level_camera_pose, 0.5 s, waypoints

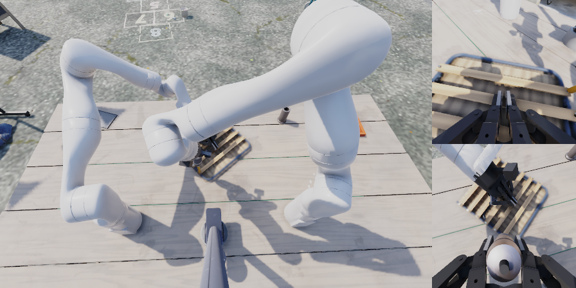R -73 606 339, 10 90 42, 97 -1 -23, 38. L -13 763 465, 55 66 -51, -62 -8 -78, 6. Camera 811, 0 85 52, 100 0 0
R482651335510590542597499477038 L497691366555566449438492422006

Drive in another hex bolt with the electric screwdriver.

R482652335510590542597500477028 L497692366555567450438492422008
